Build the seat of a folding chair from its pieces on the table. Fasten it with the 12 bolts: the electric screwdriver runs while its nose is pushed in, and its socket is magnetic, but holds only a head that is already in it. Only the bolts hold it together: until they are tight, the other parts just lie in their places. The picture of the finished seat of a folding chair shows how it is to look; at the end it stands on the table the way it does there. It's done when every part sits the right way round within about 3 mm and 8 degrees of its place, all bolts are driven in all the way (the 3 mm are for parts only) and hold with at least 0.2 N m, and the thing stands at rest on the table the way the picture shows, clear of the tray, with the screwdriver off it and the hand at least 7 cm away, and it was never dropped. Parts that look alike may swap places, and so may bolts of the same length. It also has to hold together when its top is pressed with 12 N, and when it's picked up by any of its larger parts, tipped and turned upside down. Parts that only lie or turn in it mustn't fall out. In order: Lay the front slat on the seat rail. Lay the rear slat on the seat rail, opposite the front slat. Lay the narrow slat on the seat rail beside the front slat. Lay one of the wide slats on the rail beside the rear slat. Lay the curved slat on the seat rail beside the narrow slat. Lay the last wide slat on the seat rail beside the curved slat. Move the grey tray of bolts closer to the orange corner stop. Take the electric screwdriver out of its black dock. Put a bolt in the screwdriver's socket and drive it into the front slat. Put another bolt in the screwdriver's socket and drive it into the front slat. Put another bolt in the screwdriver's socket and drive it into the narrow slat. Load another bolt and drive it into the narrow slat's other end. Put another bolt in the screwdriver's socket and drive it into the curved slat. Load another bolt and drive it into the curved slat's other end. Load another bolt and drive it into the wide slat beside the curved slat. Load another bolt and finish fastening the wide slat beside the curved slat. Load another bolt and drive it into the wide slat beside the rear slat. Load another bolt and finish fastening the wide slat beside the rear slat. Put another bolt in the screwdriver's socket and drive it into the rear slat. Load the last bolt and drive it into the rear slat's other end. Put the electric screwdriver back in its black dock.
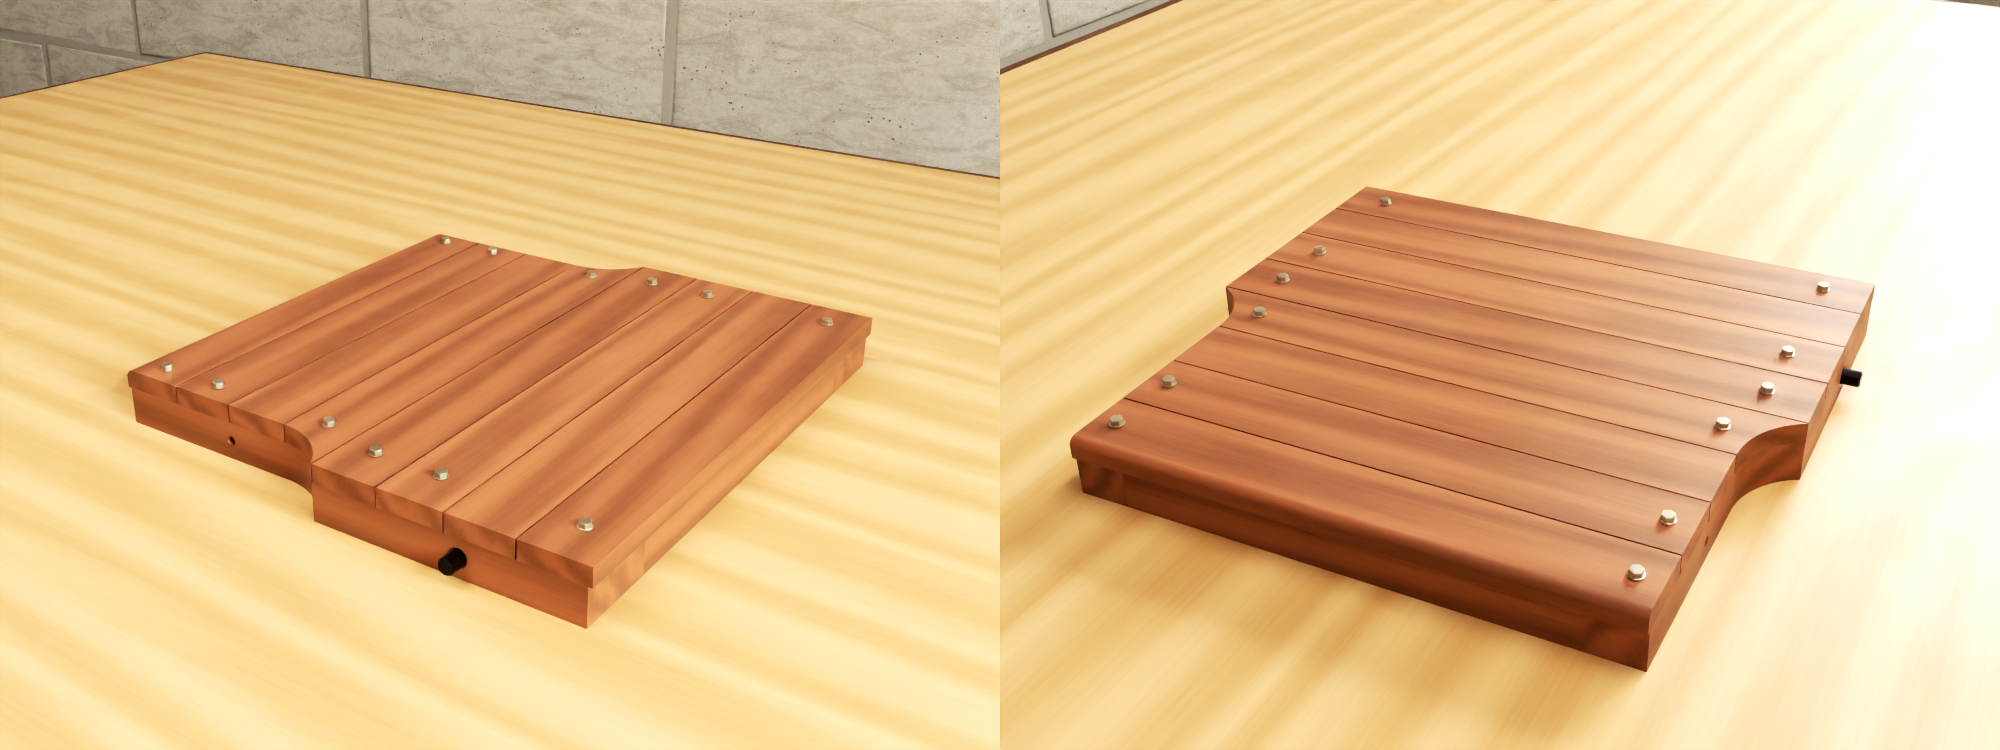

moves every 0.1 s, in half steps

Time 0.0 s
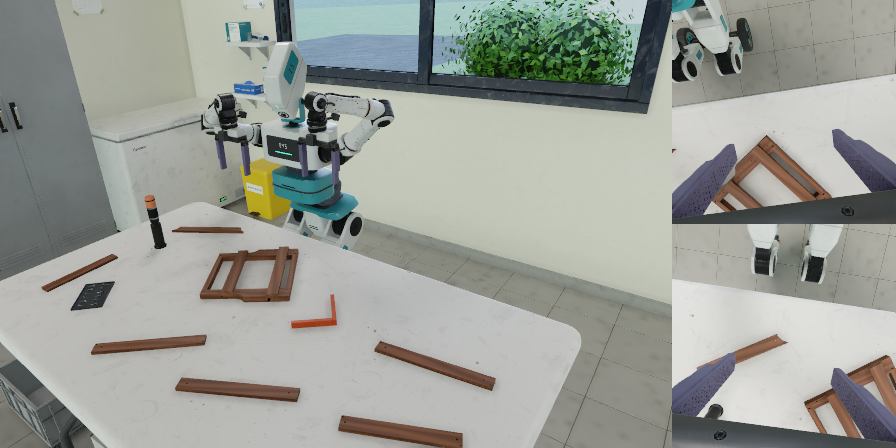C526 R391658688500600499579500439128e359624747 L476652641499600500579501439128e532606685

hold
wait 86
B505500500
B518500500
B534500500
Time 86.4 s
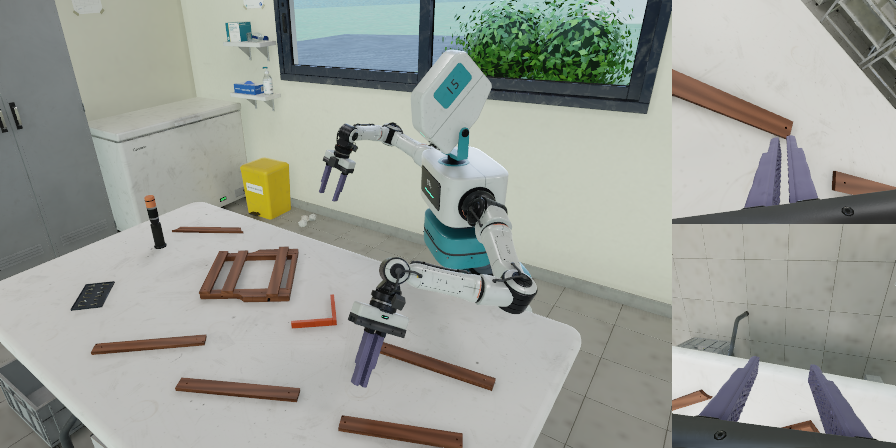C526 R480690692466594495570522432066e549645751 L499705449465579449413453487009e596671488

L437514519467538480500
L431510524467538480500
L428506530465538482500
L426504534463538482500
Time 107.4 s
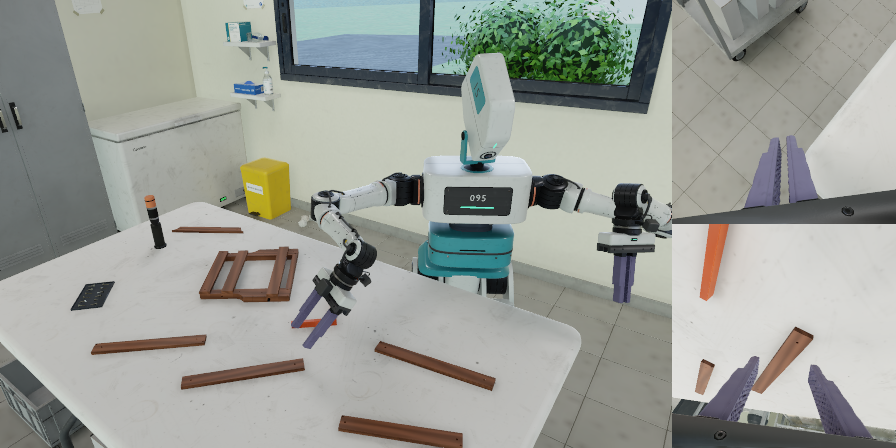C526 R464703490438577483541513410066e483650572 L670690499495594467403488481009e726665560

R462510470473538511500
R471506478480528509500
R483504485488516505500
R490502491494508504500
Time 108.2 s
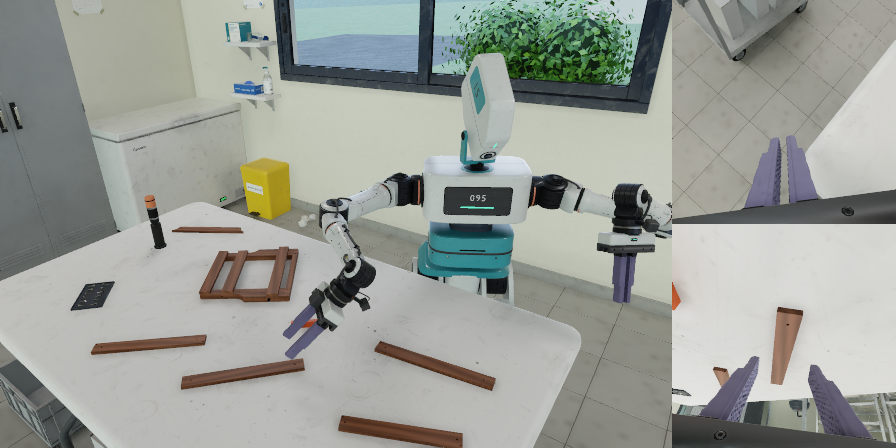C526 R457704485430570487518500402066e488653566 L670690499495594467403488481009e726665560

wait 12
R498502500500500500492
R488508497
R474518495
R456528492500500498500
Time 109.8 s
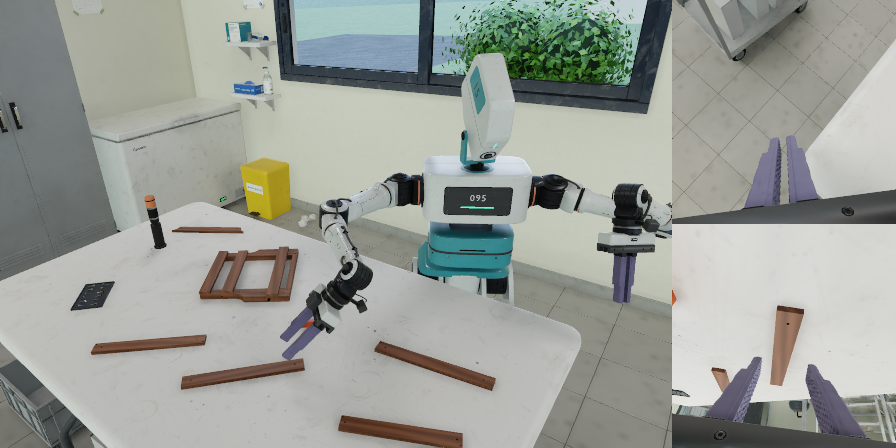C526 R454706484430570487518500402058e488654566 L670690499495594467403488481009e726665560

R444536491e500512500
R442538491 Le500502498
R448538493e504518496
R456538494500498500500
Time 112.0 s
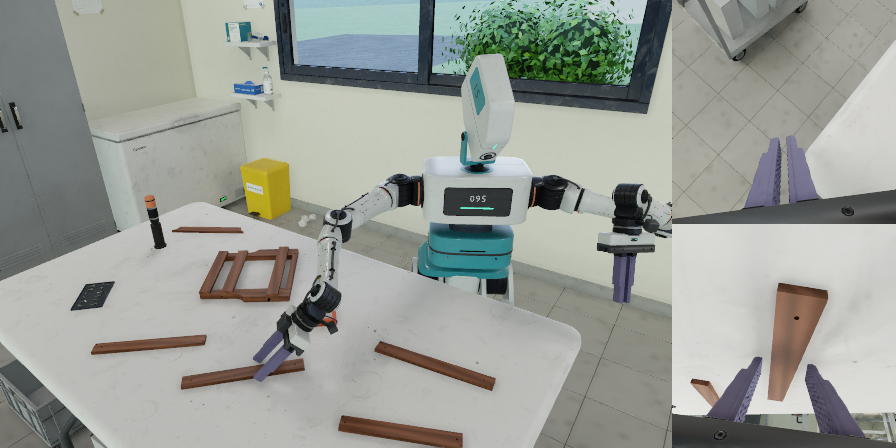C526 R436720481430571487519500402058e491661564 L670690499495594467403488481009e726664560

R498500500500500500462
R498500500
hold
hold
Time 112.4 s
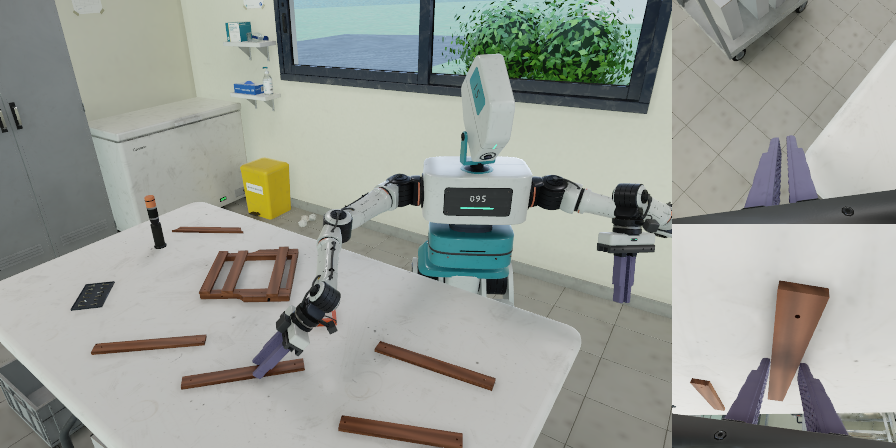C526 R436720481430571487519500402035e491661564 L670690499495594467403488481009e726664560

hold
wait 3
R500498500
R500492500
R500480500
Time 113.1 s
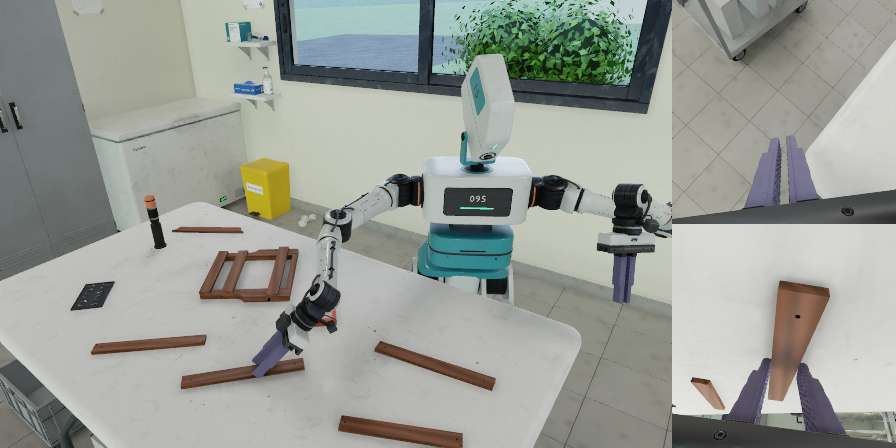C526 R436719481430571487519500402035e491660564 L670690499495594467403488481009e726664560

R500452500
R498426500
R498408498
R500402498e504452500
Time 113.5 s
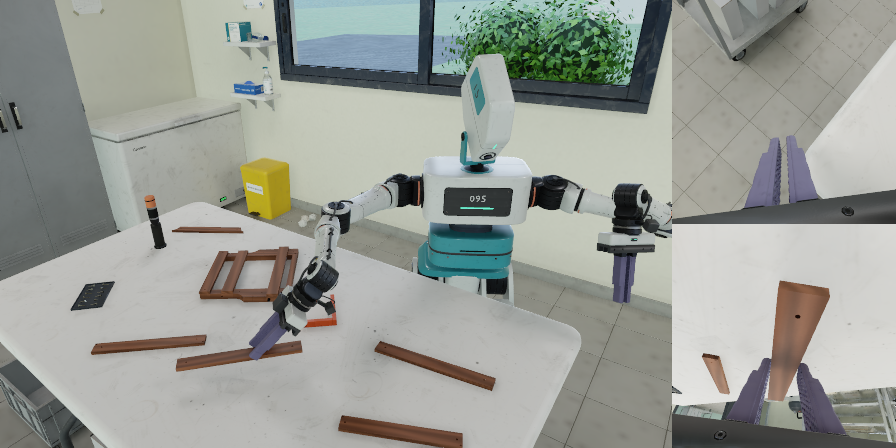C526 R435702481431571487519500402035e490654565 L670690499495594467403488481009e726664560

R502418500 Le498506498
R502444502
R500474502
R498490500
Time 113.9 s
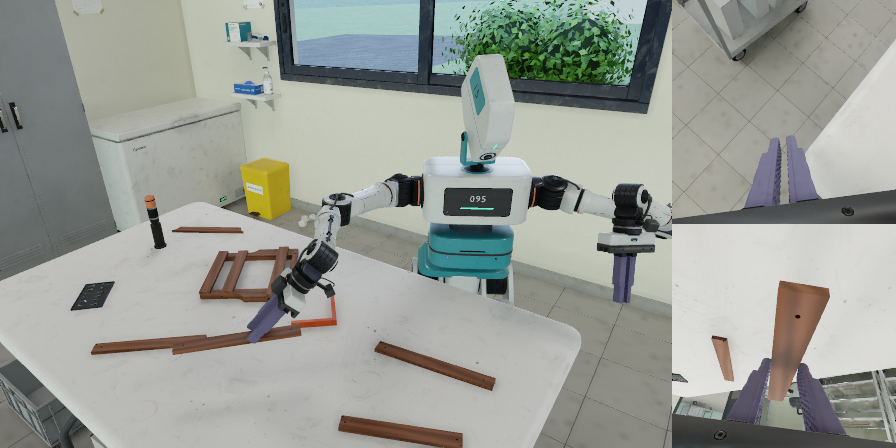C526 R436692482431571487519500402035e490648565 L670690499495594467403488481009e726665560

hold
hold
hold
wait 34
R504498500 L496500500500500502500
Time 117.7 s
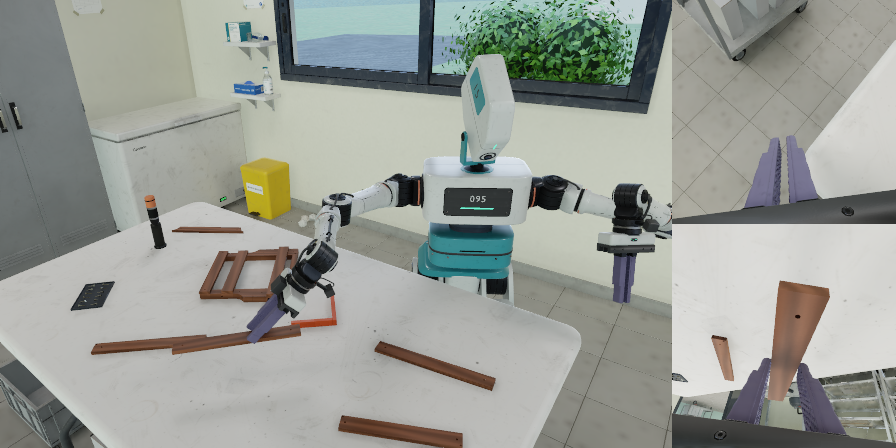C526 R436692482430571487519500402035e490648565 L670690499495594467403488481009e726665560

R512494501500494496500 L484494495500500508500
R526486499501486490500 L467486488499500516540
R544476502503476482500 L439476479499498528540
R562466503505466478500 L417468470498498538540
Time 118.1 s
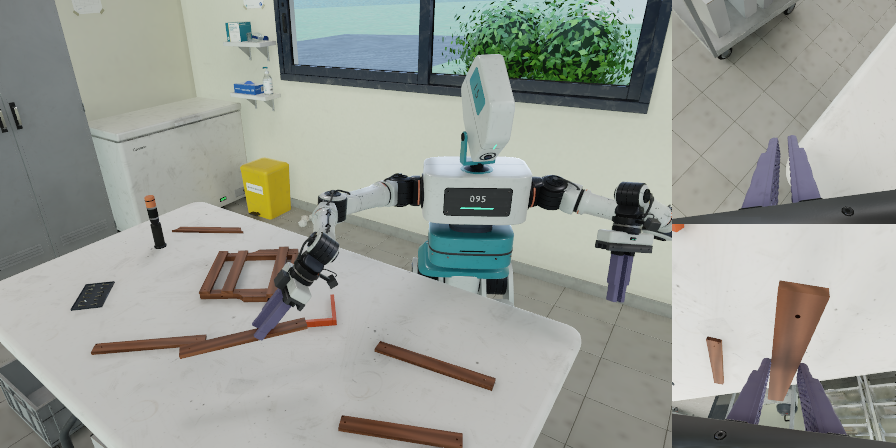C526 R441689482437575481529500404035e487646569 L663687497484593466405476480023e724666557

R576460502503458474500 L404462467498498546540
R584456502501454472500e472478541 L398456467499498550521
R588454505499452472500 L394452466501500552500
R590452505497452474500 L394450466501502552500
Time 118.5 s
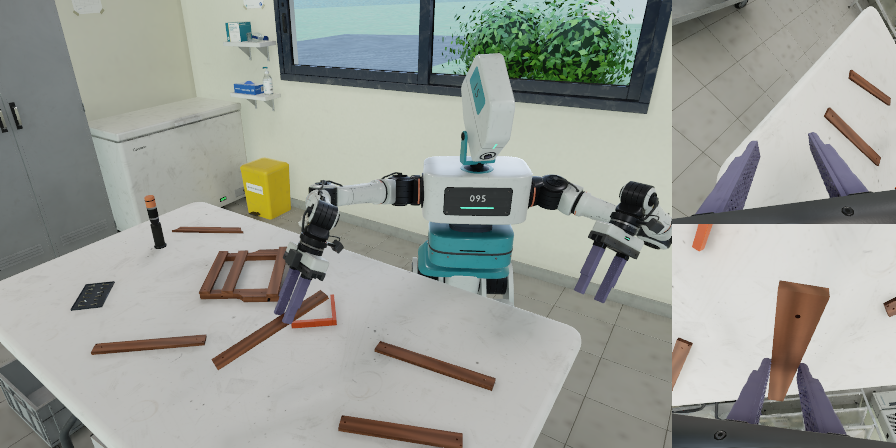C526 R459680482462586464558492419035e480642578 L641678489452581466420444479066e718669551

R588452503495452474500 L396450464503502550500
R586448501493450476500 L400450465505502550500
R586448501489450477500 L398452465505502550500
R588450503487450477500e491498520 L398452467507504550500
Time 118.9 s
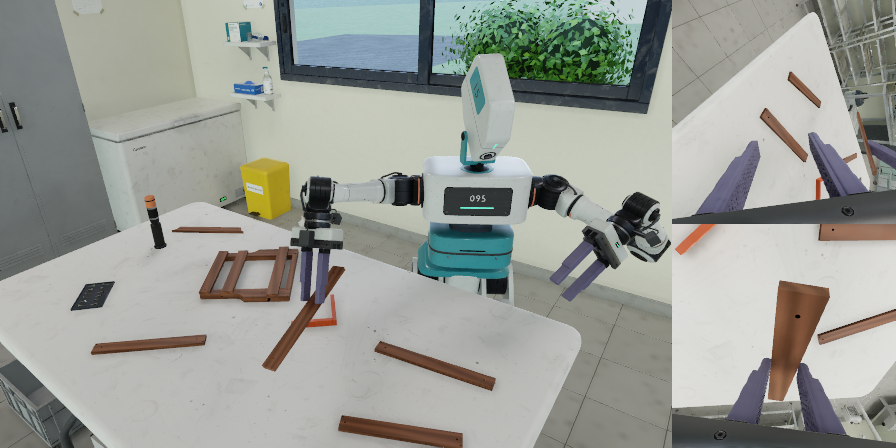C526 R478669483494587451581476446035e477642583 L618667482425559470446419477066e708675544

R586450507485452477500 L398450469507504550500
R586448507483452479500 L399448471509506551500
R588446509479452479500 L401446473509508551500
R588444509477454481500 L403448471509510549500
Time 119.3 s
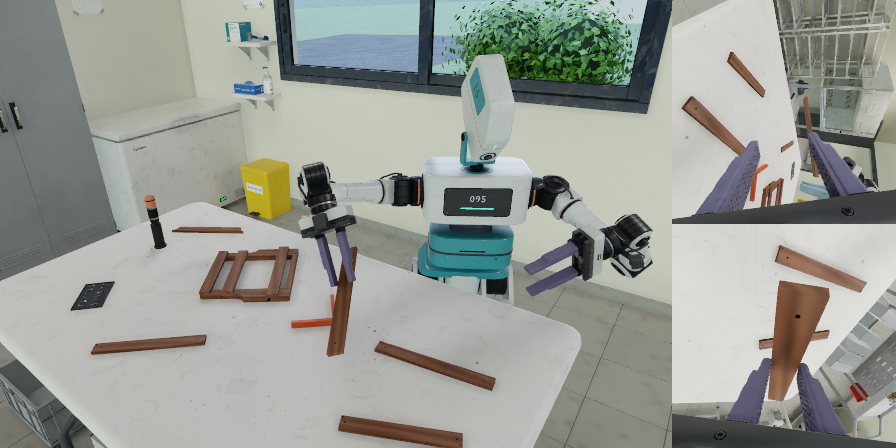C526 R497658484527579444589458482035e475643586 L596655475407529479477407472066e693683538

R586444508475456481500 L405448469511510549500
R586444510473458481500e494512506 L407450469512512547500
R584442510469458480500 L413452473510512545500
R582442510467460480500 L425454480510510539500
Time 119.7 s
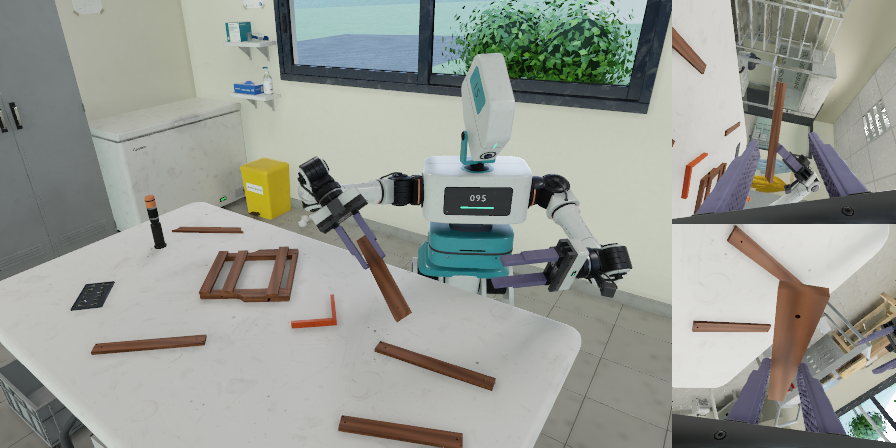C526 R516645487555561443582446521035e474646587 L576644469401496489507407464066e671687533

R574448510469464480500 L447470483509508528500
R561452511473470485500 L467478488505504518500
R546464510479480489500 L484490495502502508500
R532478506486488491500
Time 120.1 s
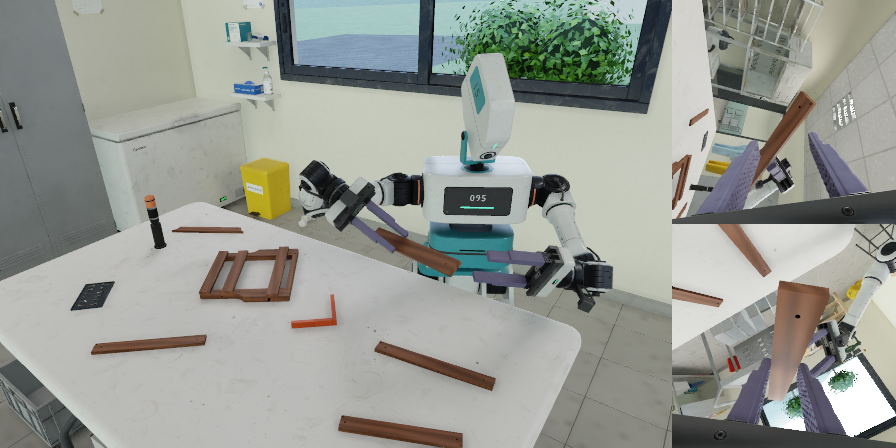C526 R529635489573542447567445549035e474650586 L568639466402482493519411460066e660686533

R514492503494494496500
R504496500
hold
R500500500
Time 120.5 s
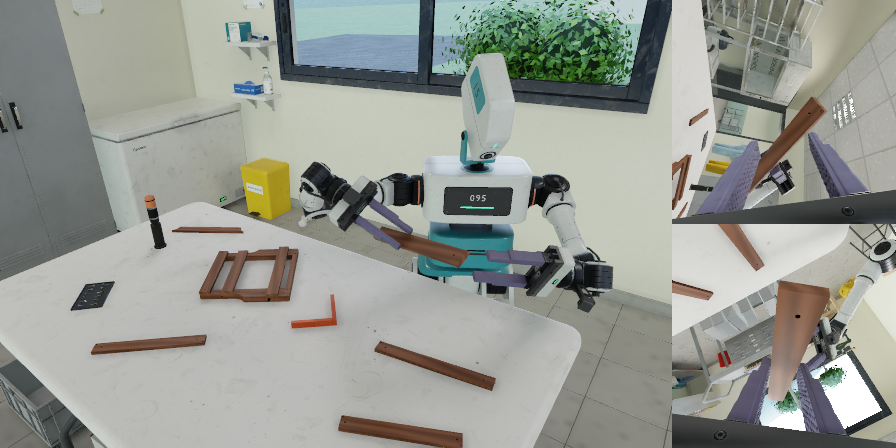C526 R531634489576540448565445552035e475651585 L568639466402482493519410460066e660686533

hold
hold
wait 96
R502500500e505516488
Re509528480
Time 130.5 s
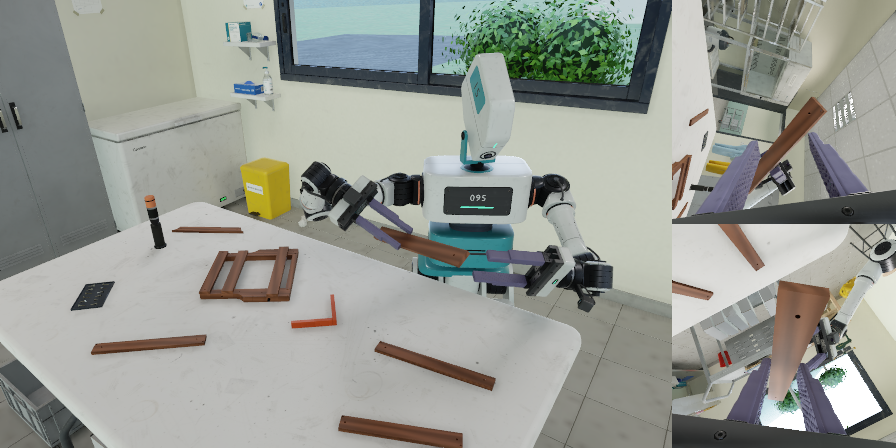C526 R531634489575540448565445552035e475652584 L568639466402482493519410460066e660686533

Re511530477
Re513528477
Re515528475 Le504496500
Re517530473
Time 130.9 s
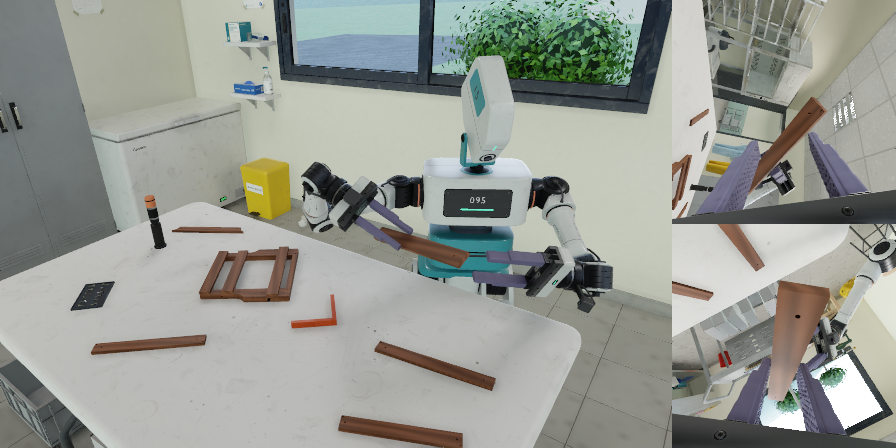C526 R531634489576539448565445552035e478658579 L568639466402482493519410460066e661687532

Re519526475 Le502494502
Re522528471
R500494500498500500500e521520475 L504500502500500498500
R500484498494500498500 L516510505504498492500
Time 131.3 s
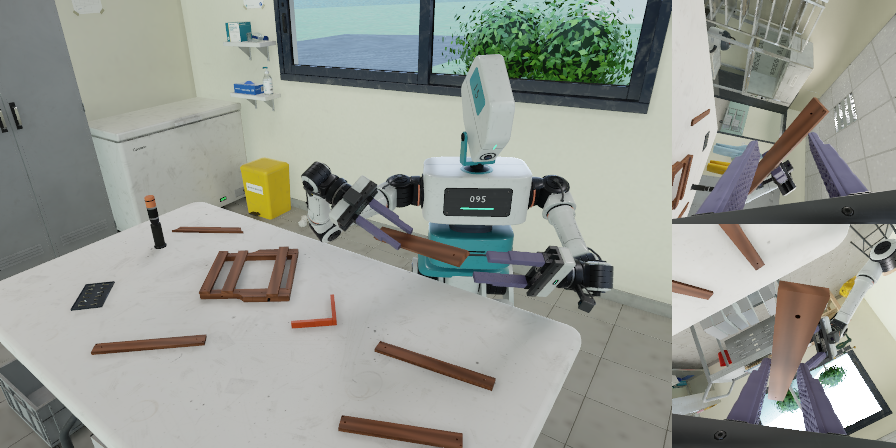C526 R531633489576539447565445553035e482664573 L568640466402483493518410459066e661686532

R502464496486500497500 L533516512509494486500
R502442492478502497500 L553534517517490475500
R503418488470506496500 L571544522522488467500
R501398488462508496500 L587548529524486463500
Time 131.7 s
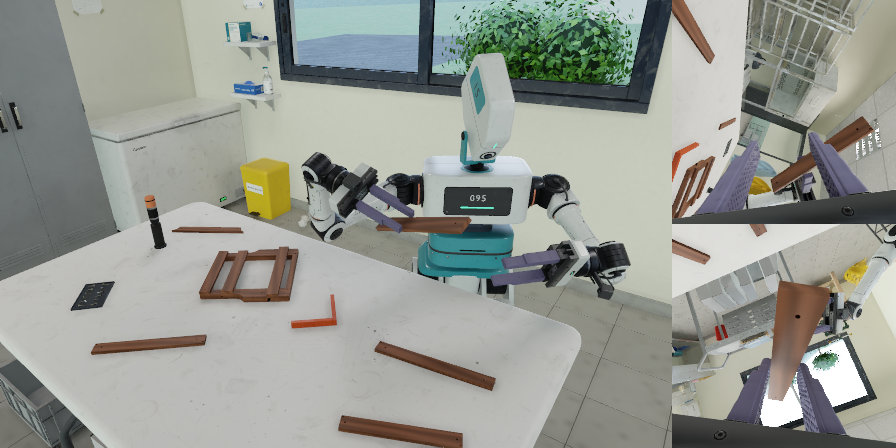C526 R532619487575527439565454560035e483662572 L581647471401505484504414449066e677687534

R499388488458508494500 L595554531526484459500
R497384490456508494500 L599554531526482459500
R494384496456510494500 L599552531526482461500e593460527
R490384505456510492500 L598552533526480461500
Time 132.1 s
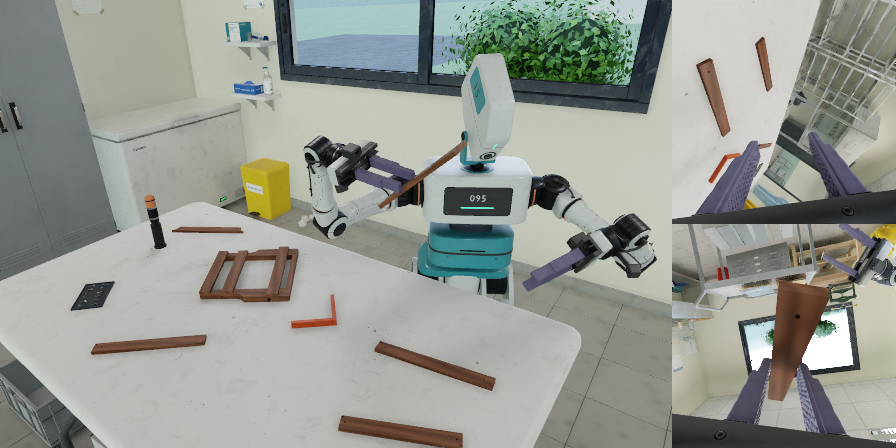C526 R531594486571502430568472568035e486658569 L602659478411537474490427432066e699681540

R485386513458510492500 L598550533524478461500
R481388519460510492500e502484498 L600550531522476461500
R481388523460512490500 L602552531522474461500
R476390529460512490500 L604550534522472461500
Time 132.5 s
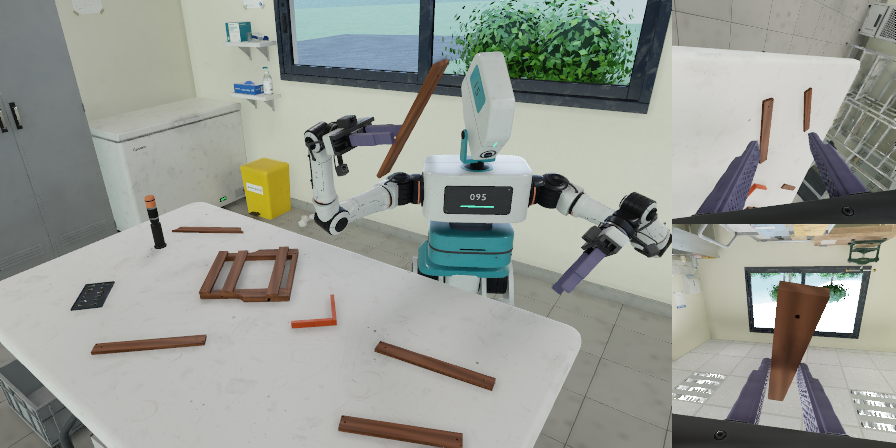C526 R527569490565476428572489568035e487655568 L625670485431565467486443419066e713673548

R470396530460512490500 L606550534522472461500
R464398538461512488500 L604546536520470463500
R460400546463512486500 L604544536516470463500
R457402554465512486500 L606544534516470461500
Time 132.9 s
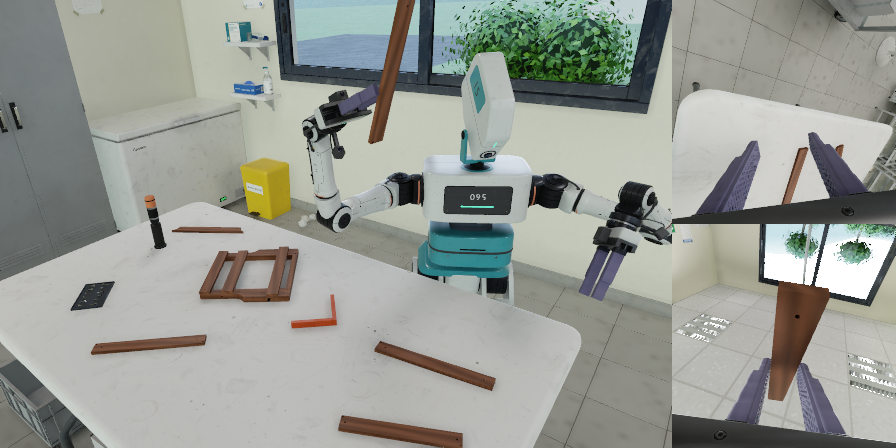C526 R519547499555451433578501563035e489652566 L648681492461585464492458410066e722667555

R453406558465514486500 L604542532514468463500
R449412561463514486500 L599540531512470465500
R447418563465514484500 L583534528510474470500
R442426567467516482500 L557524519507480478500
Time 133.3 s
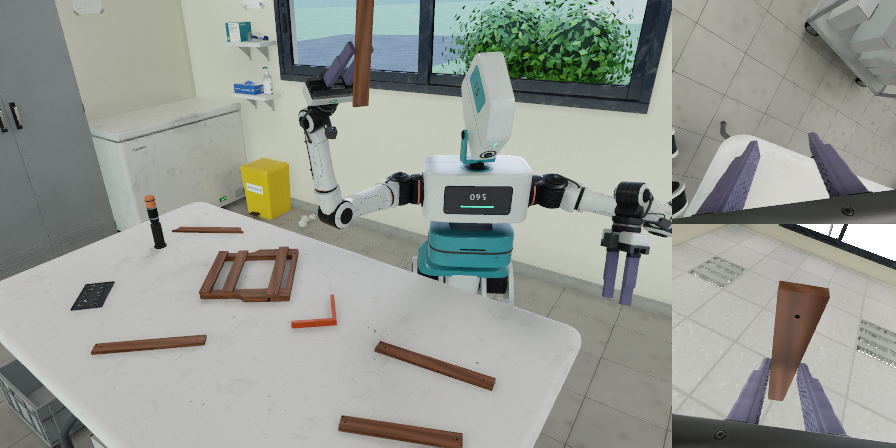C526 R507528513542429444584508553035e490649565 L667689499489593466503466406066e726664560

R438432573467516482500e498496502 L535514512505488486500
R436440575467516482500 Le500500500
R434444577467514480500
R432446577469514480500 L500502500
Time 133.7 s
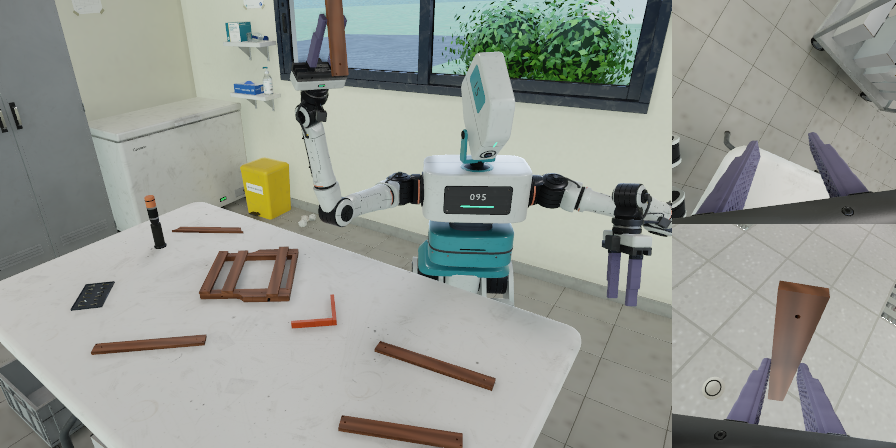C526 R493515529525412459591507541035e490648565 L670690499494594467505467406066e727664561

R428452578469516480500
R424464582471516478500
R420476580471516476500
R418484582471516476500
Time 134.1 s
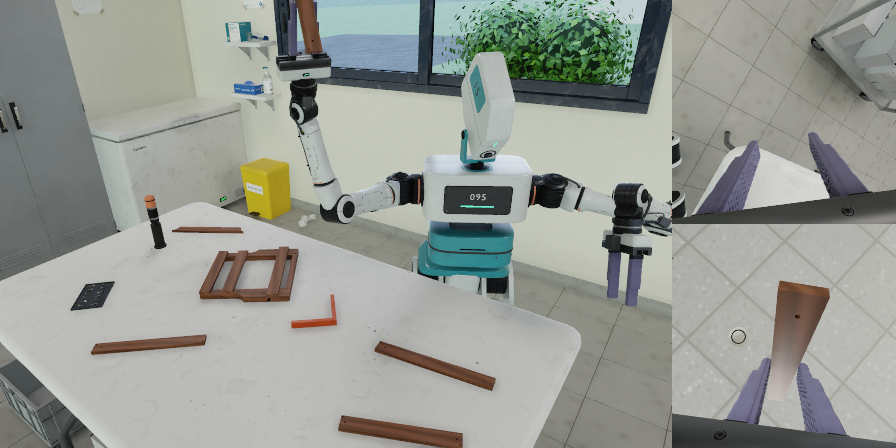C526 R476508547506403478596500529035e492646564 L670690500494594467505467406066e727664561

R418490582473516475500
R416496584475516473500
R416504584475516473500
R416512580475516473500
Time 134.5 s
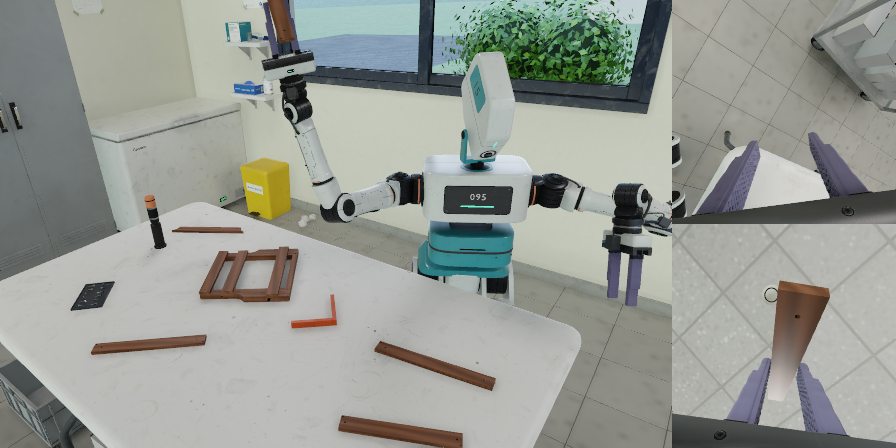C526 R457508565485401497597485518035e492646564 L670690500494594467505467406066e727664561

R416522576477516473500
R416532572479516471500
R416538570479516471500
R418540566479514471500 L500500500
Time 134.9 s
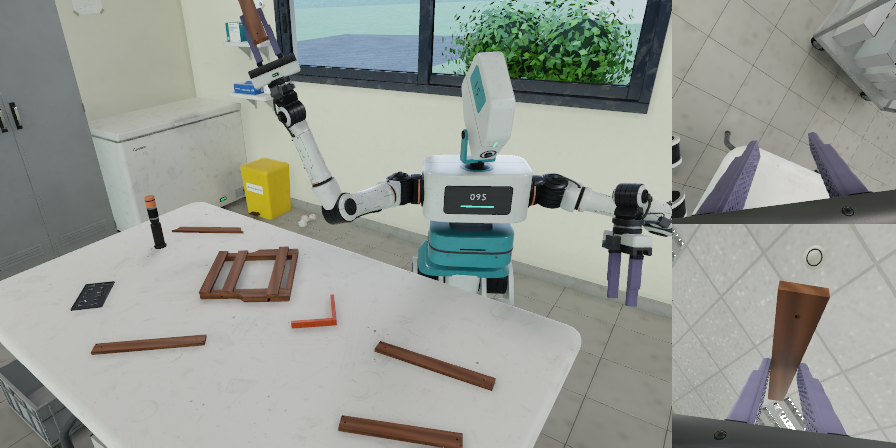C526 R439515581466407516594467510035e493646563 L670690500494594467505467406066e727664561

R416546566480514469500
R421556562482514467500e517492489
R423564556484514467500
R427572552486514467500
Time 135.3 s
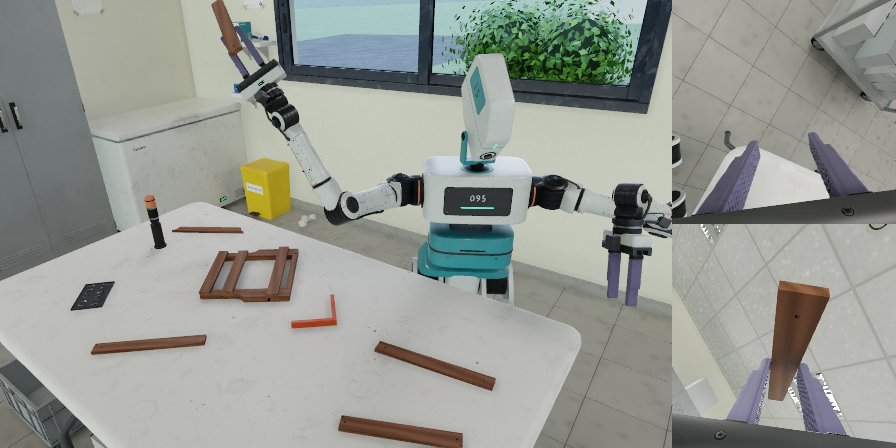C526 R422528594447421532584446506035e495645561 L670690500494594467505467406066e726664560

R431578552486514465500
R433582549486512465500
R436584545486512465500
R438590539488512463500
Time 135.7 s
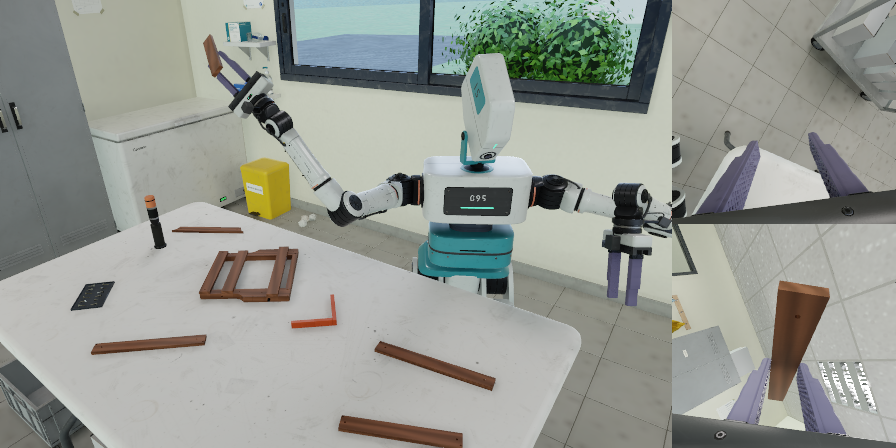C526 R407546605433441545568427505035e497645560 L670690500494594467505467406066e726664560

R444594531490510463500
R451600525490510463500
R455606524490510463500
R459608520492510464500
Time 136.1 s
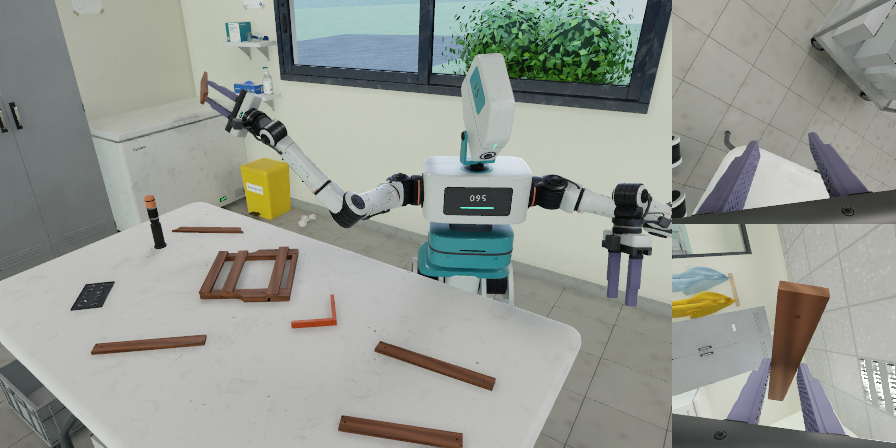C526 R396568610423464554546411507035e500645558 L670690500494594467505467406066e726664560

R465608518494508462500
R471608517492508462500
R479610513494508462500
R486616507496508462500
